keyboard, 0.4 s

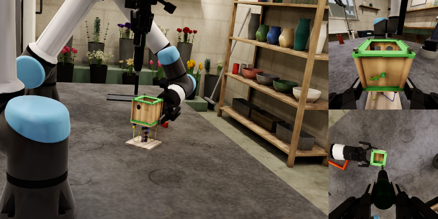R -62 107 1178, -3 100 -4, -31 -4 -95, 35. L -10 357 1205, -44 26 -86, -89 -1 45, 74. Camera 439, 3 26 97, 100 -10 0

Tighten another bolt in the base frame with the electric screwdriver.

R> d21 r1 w35 q3 x9 L> x9
